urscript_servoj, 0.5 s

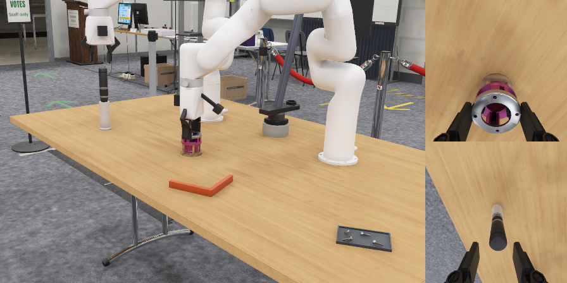R joints -5 -7 -10 117 -1 70 91, 486 -452 276, 0 1 -100, -96 28 0, 50. L joints 4 20 42 124 -19 43 -3, 404 -7 80, -1 0 -100, 87 49 -1, 68. Camera 1348 1200 510, -62 -73 -29, -76 65 2
servoj([-0.0907, -0.1223, -0.1826, 2.0354, -0.0202, 1.2227, 1.5833]) # right
rq_move(113) # right
servoj([0.0674, 0.3471, 0.7256, 2.1662, -0.3327, 0.7462, -0.0449]) # left
rq_move(61) # left

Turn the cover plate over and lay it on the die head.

servoj([0.0669, 0.3428, 0.7233, 2.1722, -0.3377, 0.7363, -0.0424]) # left
rq_move(27) # left
